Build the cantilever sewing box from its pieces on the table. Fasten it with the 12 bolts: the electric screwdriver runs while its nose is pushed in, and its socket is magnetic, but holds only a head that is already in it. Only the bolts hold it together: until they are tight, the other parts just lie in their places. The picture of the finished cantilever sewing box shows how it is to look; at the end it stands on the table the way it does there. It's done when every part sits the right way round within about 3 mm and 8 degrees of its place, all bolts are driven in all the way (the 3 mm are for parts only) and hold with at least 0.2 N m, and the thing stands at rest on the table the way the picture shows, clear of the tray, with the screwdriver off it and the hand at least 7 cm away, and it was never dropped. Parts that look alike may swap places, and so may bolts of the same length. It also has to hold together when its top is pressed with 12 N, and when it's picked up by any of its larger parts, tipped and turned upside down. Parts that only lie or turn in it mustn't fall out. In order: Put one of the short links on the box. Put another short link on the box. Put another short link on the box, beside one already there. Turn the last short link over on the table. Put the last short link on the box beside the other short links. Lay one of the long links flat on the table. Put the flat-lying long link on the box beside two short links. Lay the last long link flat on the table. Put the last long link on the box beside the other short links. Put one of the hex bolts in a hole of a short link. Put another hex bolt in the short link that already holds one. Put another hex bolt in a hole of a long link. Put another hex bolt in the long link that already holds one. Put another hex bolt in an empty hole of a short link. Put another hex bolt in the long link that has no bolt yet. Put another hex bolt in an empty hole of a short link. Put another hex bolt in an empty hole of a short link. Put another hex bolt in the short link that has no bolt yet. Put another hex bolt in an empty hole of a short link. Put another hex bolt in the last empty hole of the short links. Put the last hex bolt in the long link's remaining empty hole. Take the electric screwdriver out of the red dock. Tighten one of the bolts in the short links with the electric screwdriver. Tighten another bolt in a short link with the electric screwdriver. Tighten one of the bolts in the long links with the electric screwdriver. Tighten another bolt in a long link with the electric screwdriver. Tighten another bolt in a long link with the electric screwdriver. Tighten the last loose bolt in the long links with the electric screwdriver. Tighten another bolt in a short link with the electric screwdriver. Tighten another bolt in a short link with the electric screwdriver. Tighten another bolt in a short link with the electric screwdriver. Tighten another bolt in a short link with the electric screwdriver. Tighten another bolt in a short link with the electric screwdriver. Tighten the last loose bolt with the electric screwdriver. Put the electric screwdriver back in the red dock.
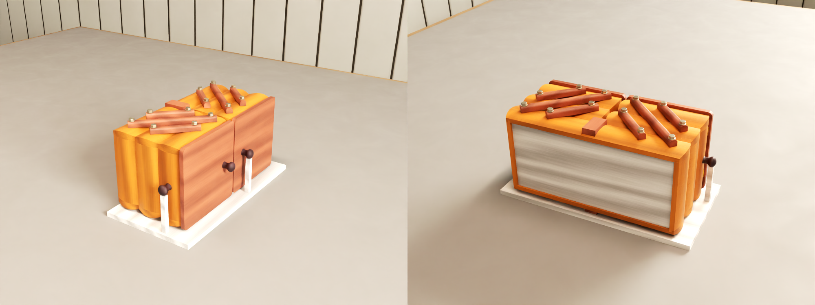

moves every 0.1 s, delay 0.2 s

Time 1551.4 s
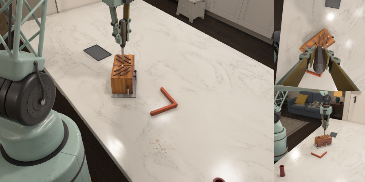C540 R482643514503600499574498567028e453466449

hold
hold
hold
hold
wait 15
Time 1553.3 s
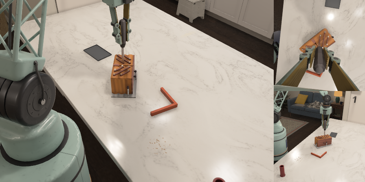C540 R482643514503600499574498567028e453466449

hold
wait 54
R500502500500499501500
R500500500500498501500
R500499500500497500500
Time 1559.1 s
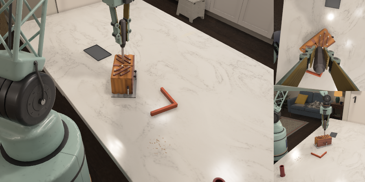C540 R482643514503600499574498567028e453466449

R499499500500497500500
R500499500
R500498500
R500497500
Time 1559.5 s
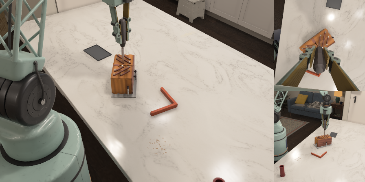C540 R482643514504600499571498570028e452466448

R500496500
R500495500
R500496500
R500497500
